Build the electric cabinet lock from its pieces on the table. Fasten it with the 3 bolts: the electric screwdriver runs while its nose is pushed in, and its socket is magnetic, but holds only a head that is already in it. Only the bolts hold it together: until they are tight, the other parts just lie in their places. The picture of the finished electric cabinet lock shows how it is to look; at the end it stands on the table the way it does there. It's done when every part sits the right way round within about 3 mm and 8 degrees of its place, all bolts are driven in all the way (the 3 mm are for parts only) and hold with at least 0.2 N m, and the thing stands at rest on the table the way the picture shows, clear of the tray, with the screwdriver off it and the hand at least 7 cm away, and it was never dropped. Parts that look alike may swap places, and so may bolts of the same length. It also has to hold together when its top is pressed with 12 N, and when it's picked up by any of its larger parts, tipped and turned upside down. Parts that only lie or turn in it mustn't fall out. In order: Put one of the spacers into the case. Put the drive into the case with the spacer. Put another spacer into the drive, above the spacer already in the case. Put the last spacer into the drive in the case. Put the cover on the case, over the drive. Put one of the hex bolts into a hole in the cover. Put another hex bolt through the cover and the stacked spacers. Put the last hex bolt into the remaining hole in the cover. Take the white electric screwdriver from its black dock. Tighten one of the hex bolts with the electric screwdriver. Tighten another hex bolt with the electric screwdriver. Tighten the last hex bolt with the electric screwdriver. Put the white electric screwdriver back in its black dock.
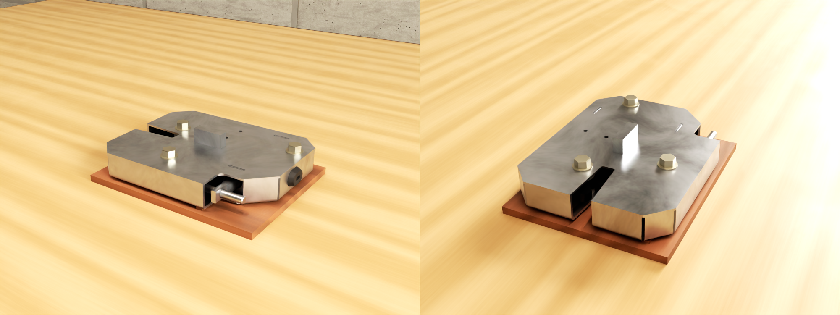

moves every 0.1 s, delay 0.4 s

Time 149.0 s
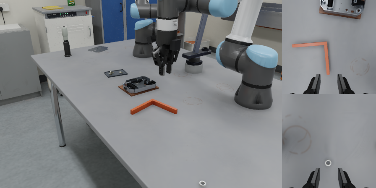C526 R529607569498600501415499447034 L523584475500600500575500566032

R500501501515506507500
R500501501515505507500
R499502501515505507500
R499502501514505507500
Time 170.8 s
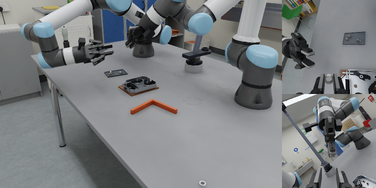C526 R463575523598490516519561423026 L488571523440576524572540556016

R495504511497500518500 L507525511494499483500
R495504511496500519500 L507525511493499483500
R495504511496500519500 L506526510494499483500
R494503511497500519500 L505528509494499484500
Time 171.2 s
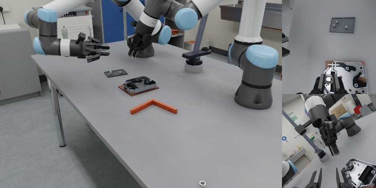C526 R460578528598515516504560420026 L490583527461591515580525554016

R494504510497500519500 L504528506495499487500
R494505511497499519503 L502528504497499492500
R494505511497499519500 L501523502499500497500
R494504510497500519496 L501518500
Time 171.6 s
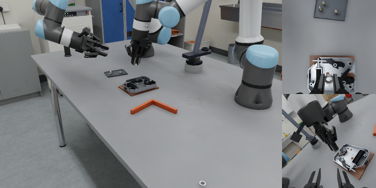C526 R457580533590541514488555417030 L493595532486599505584509554016

R494503510497500519500 L500512500
R494503511497500519500
R494503511497500519507
R494503511497500518500
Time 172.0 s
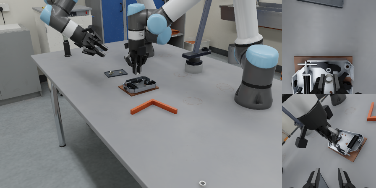C526 R454582537575564513475546415033 L495606534500600500584500554016

R494504511497500518500
R494504510496500519500 L500500500
R494503510497499519500
R494503510497499518500
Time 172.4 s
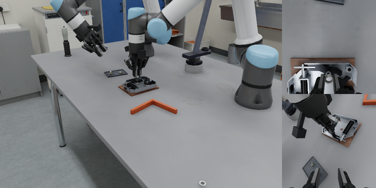C526 R452583542555583509463534414031 L495609534500600500584500554016

R493503510497500518504
R494503510497500518500
R495503509498500516500
R497502506498500511500
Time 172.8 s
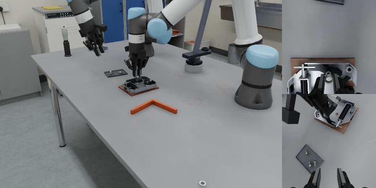C526 R449585546531595505456519412030 L495609534500600500584500554016

R499501503499500507497
hold
hold
hold
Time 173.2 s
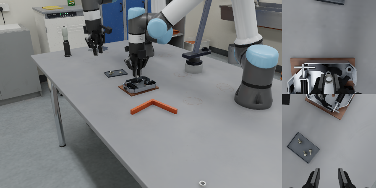C526 R446586551506600501453503412034 L495609534500600500584500554016

hold
hold
hold
hold
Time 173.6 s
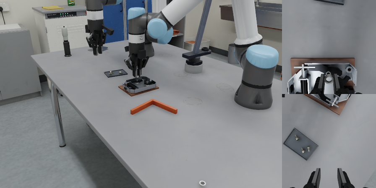C526 R445586551500600500453500412032 L495609534500600500584500554016

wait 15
L500502500
L500504500
L500505500
L500506499
L500505499
L500504499
L500503500
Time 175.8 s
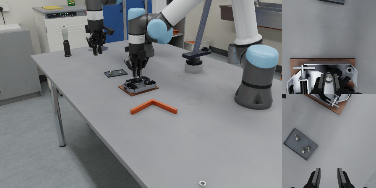C526 R445586551500600500453500412032 L495610534500600500584500554016

L500502500
L500501500
L500501500
hold
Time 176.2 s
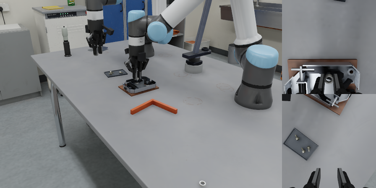C526 R445586551500600500453500412032 L495613534500600500584500554016

L500502500
hold
L501503500
L501503500
L500503500
L500503499
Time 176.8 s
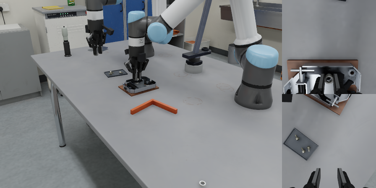C526 R445586551500600500453500412032 L494613534499600500584500554016

hold
hold
hold
hold
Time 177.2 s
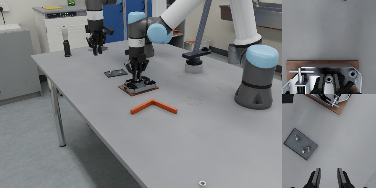C526 R445586551500600500453500412032 L494614534499600500584501554016

hold
hold
hold
L500500500500500500514
L500500500500500500507
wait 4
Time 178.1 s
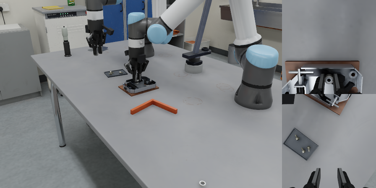C526 R445586551500600500453500412032 L494615534499600500584500554017

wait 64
L500498500
L501488499
L501478497
L504475485
L508478472500500499505
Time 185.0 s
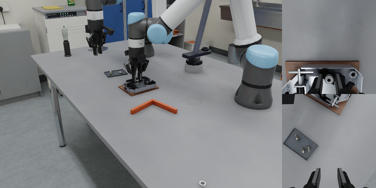C526 R445586551500600500453500412032 L494615534499600500584500554023

L511487461
L512496455
L513500453499500500497
L513500453
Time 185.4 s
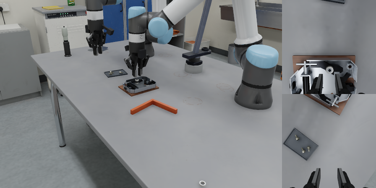C526 R445586551500600500453500412032 L495607531499600500584501554023

L513501452
L513501452
L513501452
L513501453
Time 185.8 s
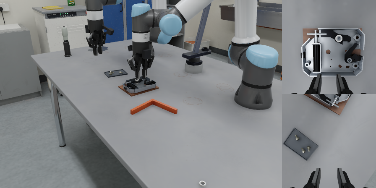C526 R445586551500600500453500412032 L500604513499600501584500554024

L512501454500500499506
L513502454500500499503
L513502453
L512502452
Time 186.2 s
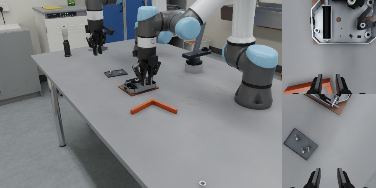C526 R445586551500600500453500412032 L506604492499600501584500554025

L512501452
L513500453
L513501453
L513502453499500500505
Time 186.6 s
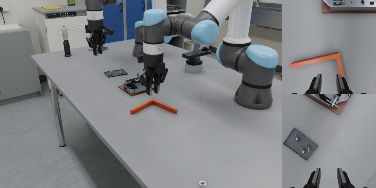C526 R445586551500600500453500412032 L512604471500600502584499554028

L513503453
L513502452
L513501452
L513501452
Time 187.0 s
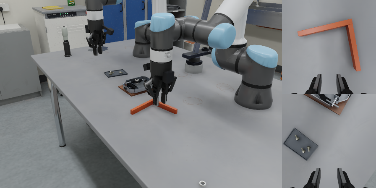C526 R445586551500600500453500412032 L517605450500600502584499554028

L512501453
L512501454
L512501453
L512501452
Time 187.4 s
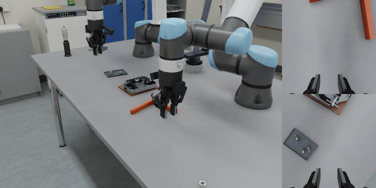C526 R445586551500600500453500412032 L523605430500600502584500554033

L513501451
L513500452499500500504
L513500452
L512500454499500500497
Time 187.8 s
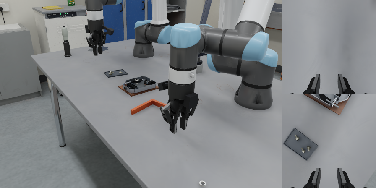C526 R445586551500600500453500412032 L528606409500600502584500554033

L511501460
L509501469
L506501478
L503501487
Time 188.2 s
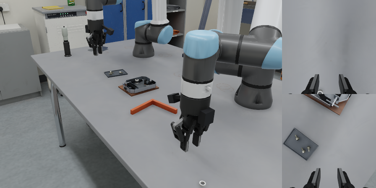C526 R445586551500600500453500412032 L534606388499600501584500554037

L501500494
R500500501
L500500500
hold
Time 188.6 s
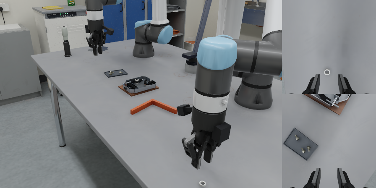C526 R445586551500600500453500412032 L538606373499600501584500554035

hold
hold
hold
hold
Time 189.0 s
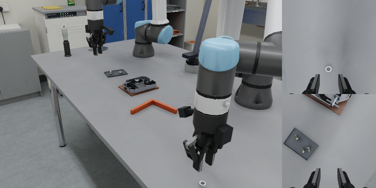C526 R445586552500600500453500412032 L538607371499600501584500554035

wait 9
L500503499500500500496
L501511498
L502519497500500499494
L502522497
L502520497
L501516498
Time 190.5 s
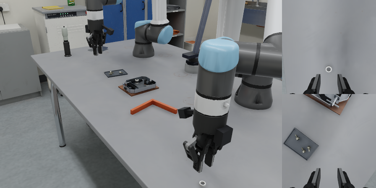C526 R445586552500600500453500412032 L538608371499600501584500554030

L500512499
L499508500
L499506500
hold
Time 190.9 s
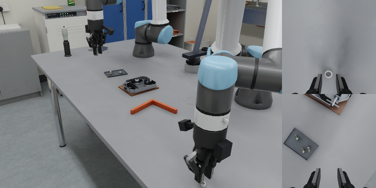C526 R445586552500600500453500412032 L539617370500600501584499554026

L500500500
L500500500500500501481
L500500500
hold
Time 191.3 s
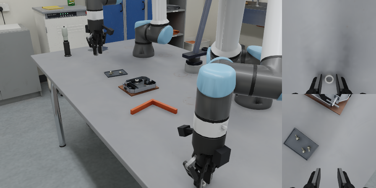C526 R445586552500600500453500412032 L539620370500600501584499554026

hold
hold
hold
hold
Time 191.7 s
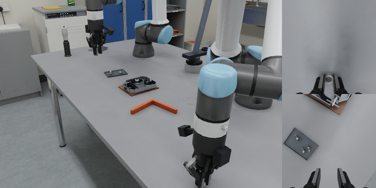C526 R445586552500600500453500412032 L539620370499600501584500554015

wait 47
R500500500500500500504
R498501507500502500500 L500491500
R495502518500506500500 L500477500
R492503531500510500500 L499465506
R490503540500514500500 L497462516
R490503545500516500500 L494468529500501499500
R491503546500516500500 L492483541
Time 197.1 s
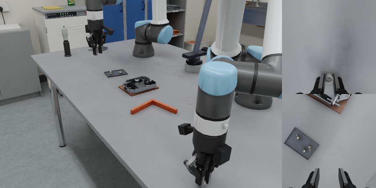C526 R445587554500600500451500413036 L539617370499600501584500554015

R491503548501516500500 L491493547500501500500
R491504549501516500504 L491498547501502500500
R491504550501516500500 L489500548
R490503549501516500500 L488500550501502500500
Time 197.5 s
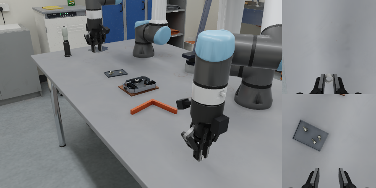C526 R441588572500600499433499426036 L537603379500600500585500553015

R490503549501516500500 L489500549500502500500
R490503550501517500500 L490499548
R491503550501517501500 L490499549501501500500
R492503549502516500500 L490499549501502500500
